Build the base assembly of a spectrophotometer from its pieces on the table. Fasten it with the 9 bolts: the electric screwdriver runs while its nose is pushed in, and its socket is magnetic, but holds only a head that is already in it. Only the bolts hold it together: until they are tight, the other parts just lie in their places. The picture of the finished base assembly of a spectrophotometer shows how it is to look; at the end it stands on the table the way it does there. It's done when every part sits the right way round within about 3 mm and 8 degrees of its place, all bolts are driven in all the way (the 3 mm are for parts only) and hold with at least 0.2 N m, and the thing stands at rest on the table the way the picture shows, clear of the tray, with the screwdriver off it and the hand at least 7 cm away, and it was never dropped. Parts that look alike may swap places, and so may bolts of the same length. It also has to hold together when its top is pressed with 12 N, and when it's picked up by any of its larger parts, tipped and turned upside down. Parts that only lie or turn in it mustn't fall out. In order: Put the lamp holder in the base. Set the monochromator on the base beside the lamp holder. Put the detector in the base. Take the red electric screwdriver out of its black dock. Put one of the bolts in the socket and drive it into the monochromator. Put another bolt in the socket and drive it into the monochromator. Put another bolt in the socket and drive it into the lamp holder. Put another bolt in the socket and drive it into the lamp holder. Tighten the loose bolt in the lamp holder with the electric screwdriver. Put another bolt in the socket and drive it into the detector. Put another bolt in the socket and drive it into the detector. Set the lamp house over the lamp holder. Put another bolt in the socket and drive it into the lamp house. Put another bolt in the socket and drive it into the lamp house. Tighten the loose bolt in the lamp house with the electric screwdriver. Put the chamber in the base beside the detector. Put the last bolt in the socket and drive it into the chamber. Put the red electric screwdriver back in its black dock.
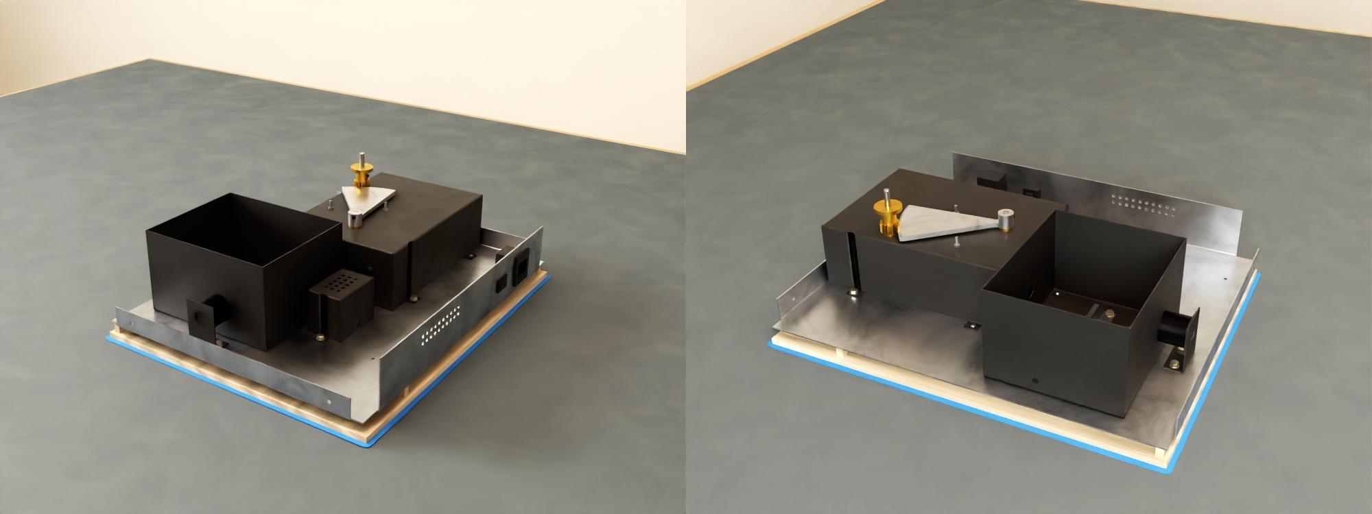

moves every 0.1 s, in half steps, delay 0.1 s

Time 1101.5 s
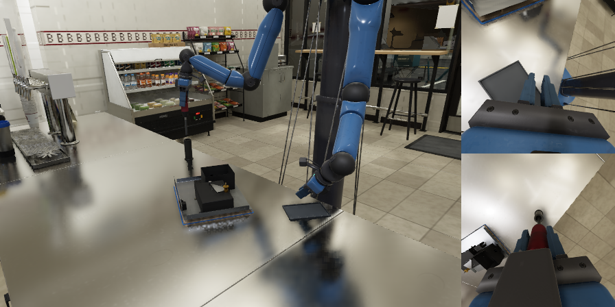C521 R438577631484599502509500600035e522549630 L559637501460572556559474576016e612552530

hold
hold
hold
hold
hold
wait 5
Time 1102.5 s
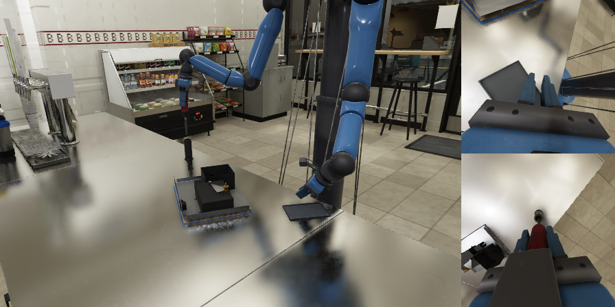C521 R438578631484599502509500600035e521549630 L559637501460572556559474576016e612552530

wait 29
R502500499
R502504499
R504512499
R506518498
R506530498
R506540498
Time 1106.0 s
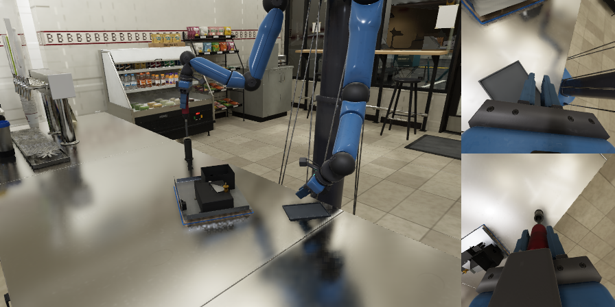C521 R438581631484599502509500600035e523550630 L559637501460572556559474576016e612552530

R503550500
R501556502
R501558502
R500554500
R500542500
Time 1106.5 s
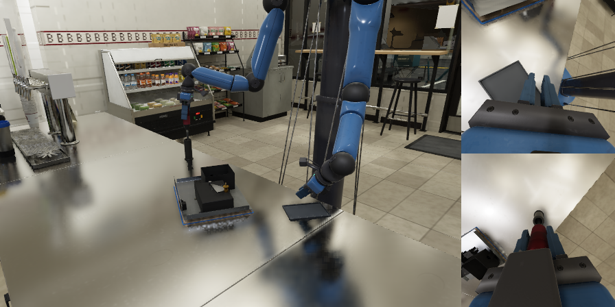C521 R439597631484599502509500600035e527551630 L559637501460572556559474576016e612552530

R503526500
R503512500
hold
hold
hold
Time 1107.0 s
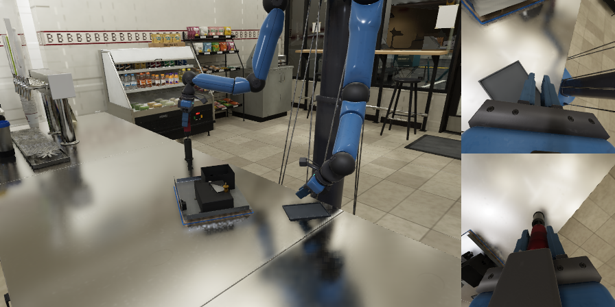C521 R439603631484599502509500600035e528551630 L559637501460572556559474576016e612552530

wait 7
R500500500
R500502500
R502506499
R502512499
R502516499
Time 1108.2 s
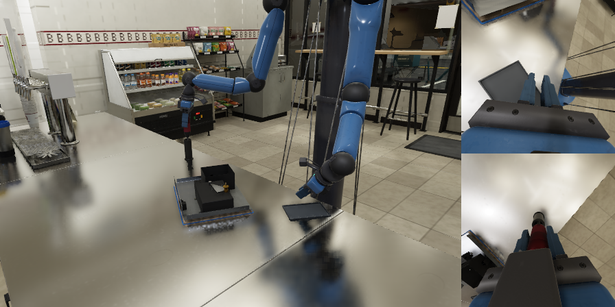C521 R439604631484599502509500600035e528551629 L559637501460572556559474576016e612552530

R500516500
R501514502
R501510502
R501510502
R503508500
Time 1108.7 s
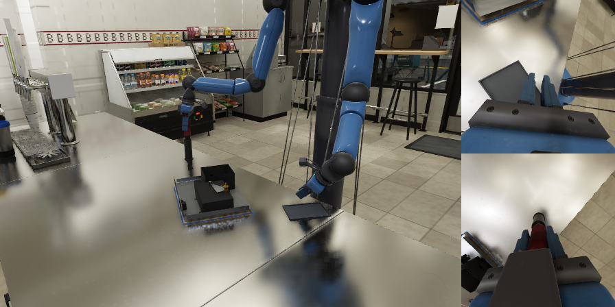C521 R438609631484599501509500600035e528551630 L559637501460572556559474576016e612552530

hold
R504504502
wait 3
R504506502500500497524
hold
hold
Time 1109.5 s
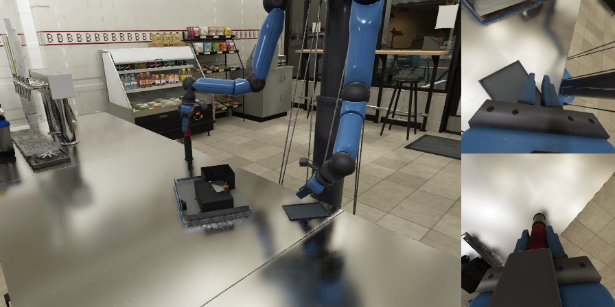C521 R438610631484599501509500600035e528551630 L559637501460572556559474576016e612552530

hold
hold
hold
hold
hold
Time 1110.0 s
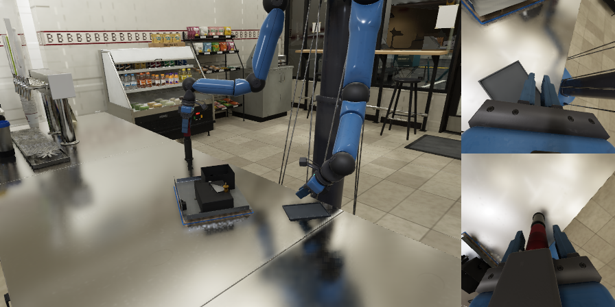C521 R439610631485599501509500600059e528551630 L559637501460572556559474576016e612552530

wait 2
R498498501500500500460
R500492500500500500460
R500482500
R502470499500500500515
R502456499500500500510
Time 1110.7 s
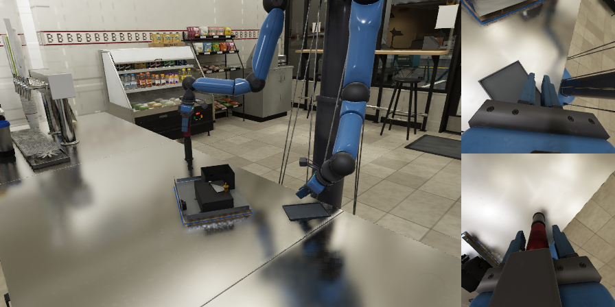C521 R439608631485599501509500600043e528551630 L559637501460572556559474576016e612552530

R503446500
R503438500
R503436500
R502438499
R502444499
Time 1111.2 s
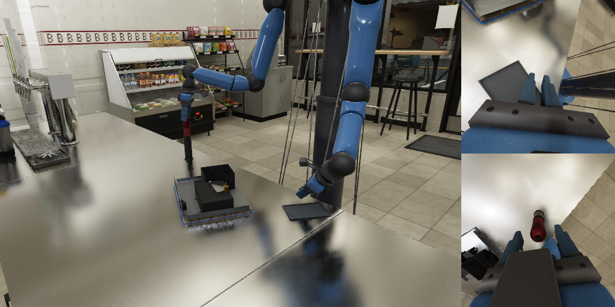C521 R439593631484599501509500600060e527551630 L559637501460572556559474576016e612552530

R502452499
R500466500
R500478500
R501490502
hold
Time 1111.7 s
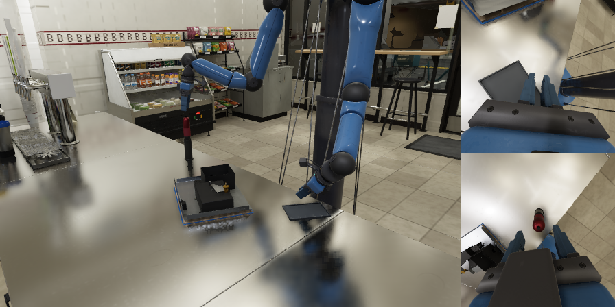C521 R440582630484599501509500600060e524550629 L559637501460572556559474576016e612552530

hold
R500500500
hold
hold
hold
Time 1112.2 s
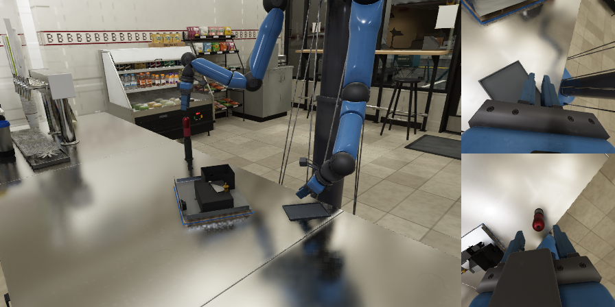C521 R440582631485599501509500600060e524550630 L559637501460572556559474576016e612552530

hold
hold
hold
hold
hold
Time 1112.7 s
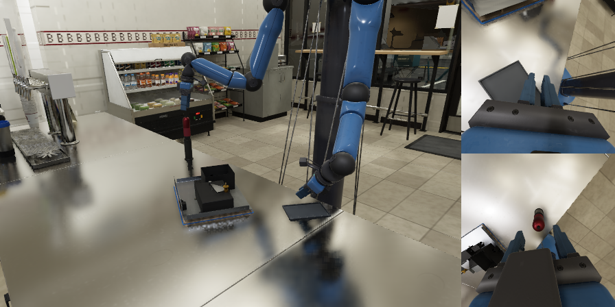C521 R440582631485599501509500600060e524550630 L559637501460572556559474576016e612552530

done
